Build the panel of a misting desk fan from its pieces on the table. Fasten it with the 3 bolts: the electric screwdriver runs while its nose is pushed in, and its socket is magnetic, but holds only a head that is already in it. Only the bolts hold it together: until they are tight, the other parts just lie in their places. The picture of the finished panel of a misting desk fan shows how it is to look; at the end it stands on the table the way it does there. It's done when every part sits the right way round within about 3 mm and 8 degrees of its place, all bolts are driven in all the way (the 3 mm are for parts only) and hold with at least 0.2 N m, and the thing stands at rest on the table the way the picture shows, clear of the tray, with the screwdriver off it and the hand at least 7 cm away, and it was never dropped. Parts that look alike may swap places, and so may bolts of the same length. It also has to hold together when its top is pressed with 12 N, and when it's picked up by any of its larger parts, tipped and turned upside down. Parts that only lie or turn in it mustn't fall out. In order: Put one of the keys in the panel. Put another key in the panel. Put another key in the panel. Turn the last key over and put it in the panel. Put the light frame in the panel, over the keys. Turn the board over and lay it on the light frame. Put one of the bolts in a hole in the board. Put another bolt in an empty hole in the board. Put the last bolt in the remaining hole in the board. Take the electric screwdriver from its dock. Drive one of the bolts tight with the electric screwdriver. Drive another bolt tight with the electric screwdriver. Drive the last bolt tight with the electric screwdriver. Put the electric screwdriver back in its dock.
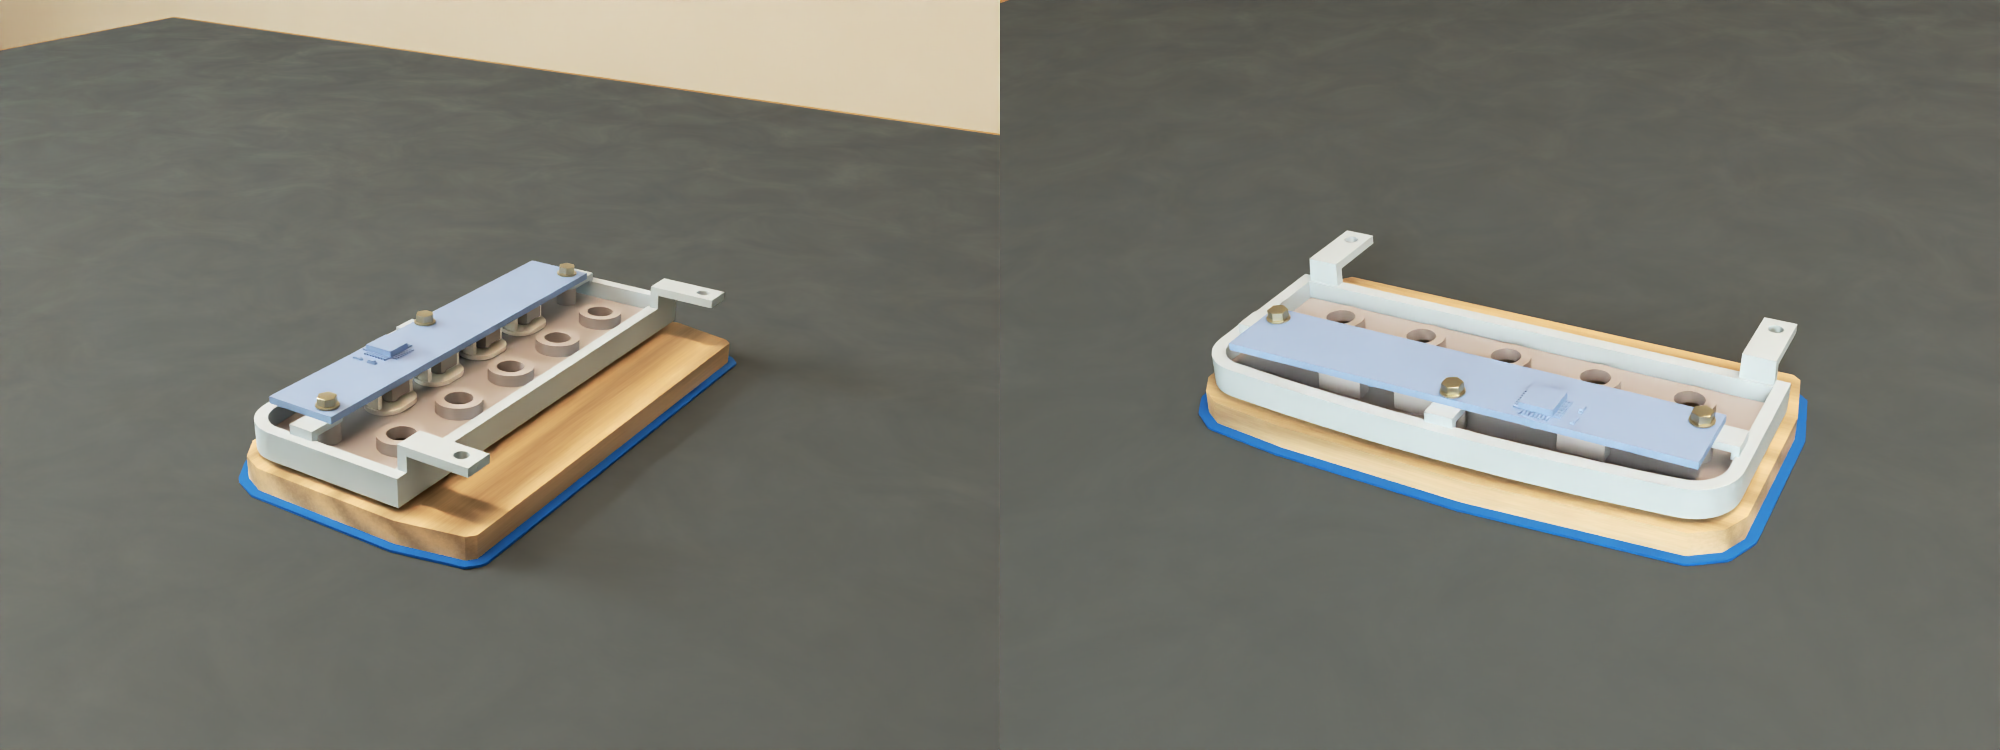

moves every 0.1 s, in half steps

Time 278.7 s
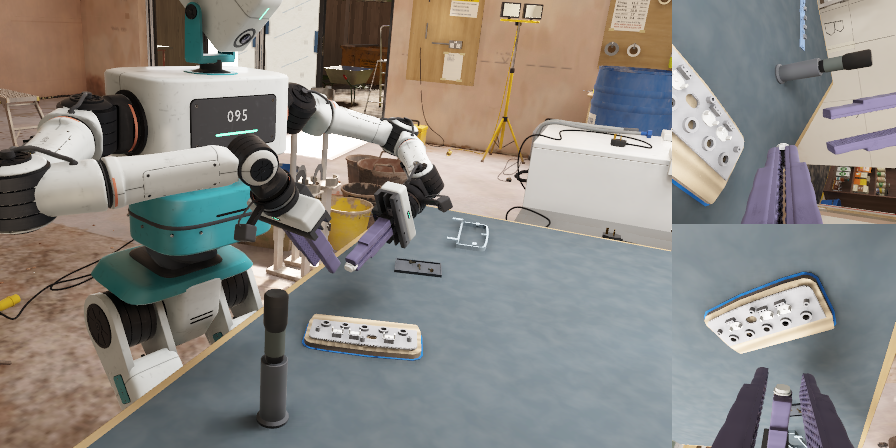C519 R500603491542577547425501566032e407557426 L513609509443545431469411467004e543570630

R436496413502500501500 L512500507494514472500
R436500413 L509510496490522459500e514492481
R443500422e419492506 L505514489490528451500
R452500437 L506514487489532449500e517498466
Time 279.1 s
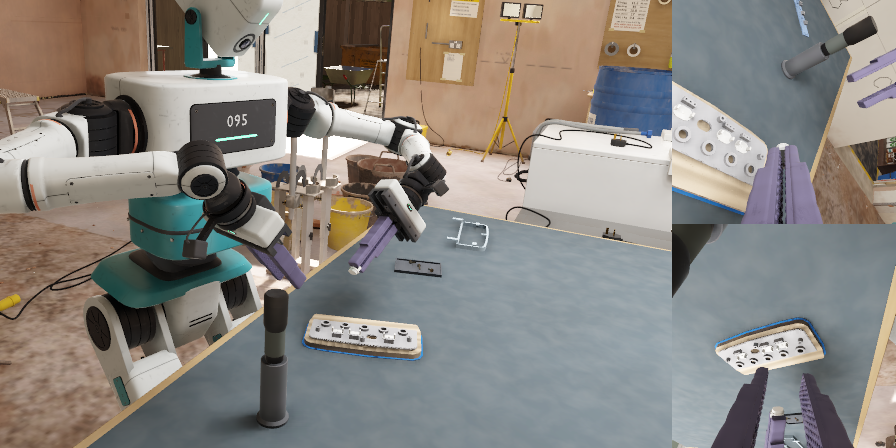C519 R487603473543577548425500566032e386557426 L515612508448558438438424481004e545569627

R466498453e457494509 L507512488491534450500
R478504467 L510514487490536451500
R490506482 L508518486492538453500
R497500493 L508514486494538454500
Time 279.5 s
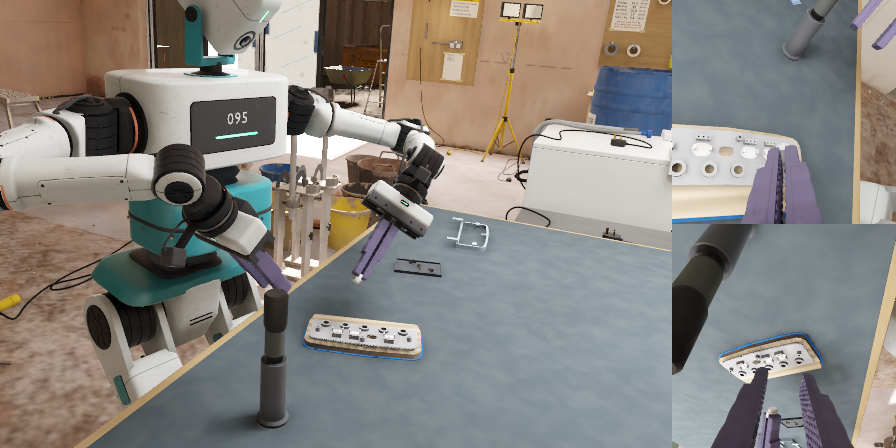C519 R482603467542577548425500566032e379556427 L517614505456572447412452508004e549569618

L509512489495540455500
R500500500 L509512489496542457500
L509514489498546458500
L509512489499546460500
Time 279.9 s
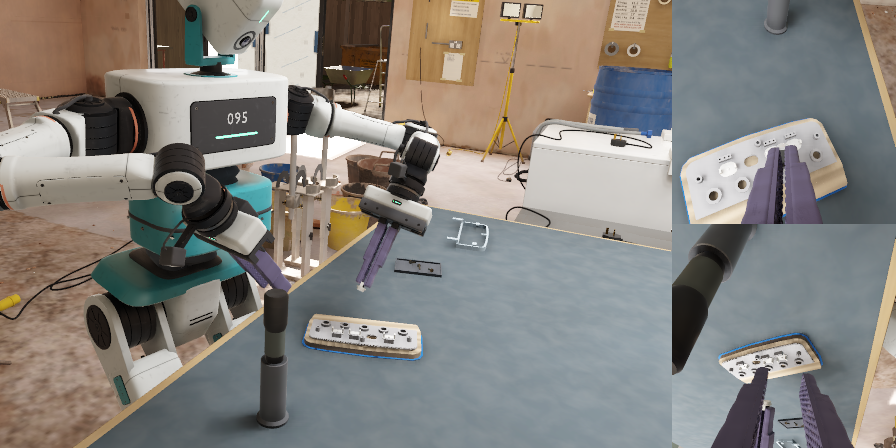C519 R482603467542577548425500566032e379556427 L519617503466584459410483540004e552569607

L508510491500548462500
L508512491502550463500e507484448
L509512489502550466500
L509512489504550467500
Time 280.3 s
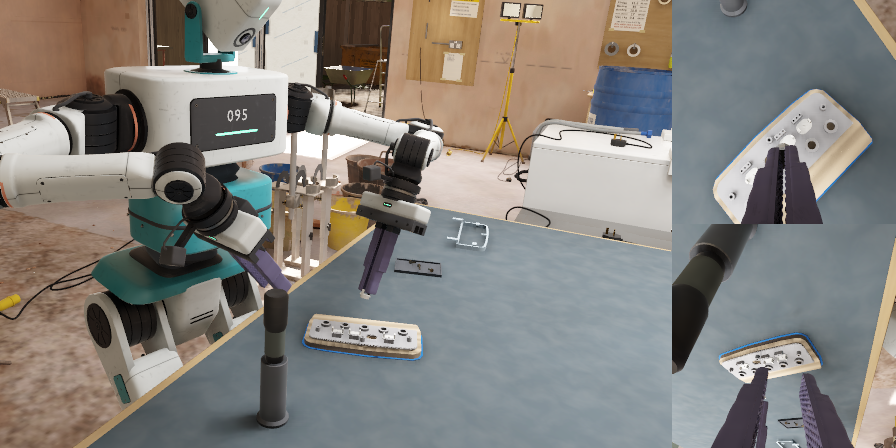C519 R482603467542577548425500566032e379555427 L521620501476593471430505571004e553566595

L508512491507552469500
L508510491509554470500
L509508489510554473500
L509510489510554476500
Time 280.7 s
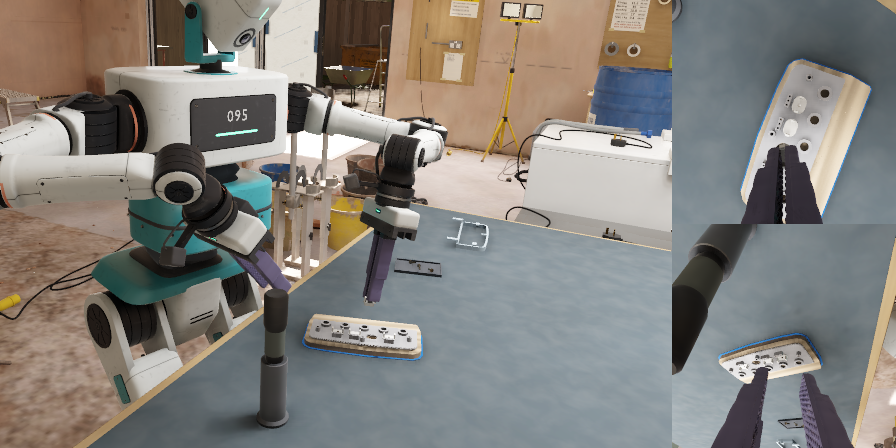C519 R482603467542577548425500566032e379555427 L523622498488598485466510594004e553563582

L509512489512554477500
L509514489513554480500
L508528491512548484500
L506542494510536487500
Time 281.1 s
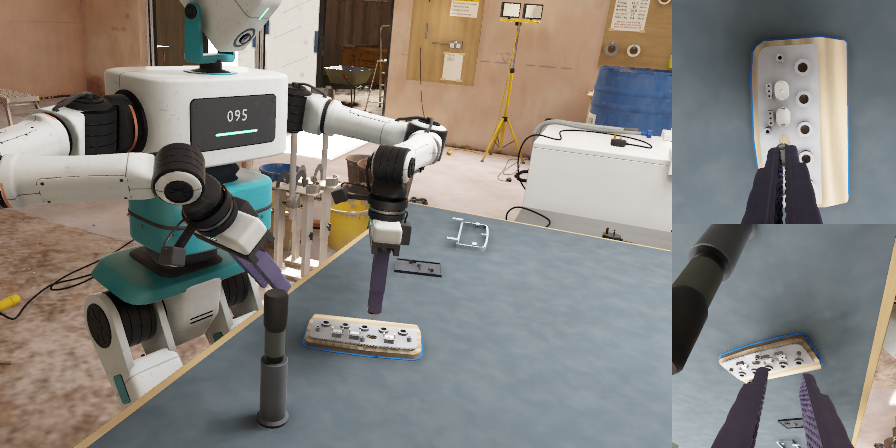C519 R482603467542577548425500566032e379555427 L525627496498600497505503600004e551561570

L504544498507522493500
L501536498
L500520500
hold
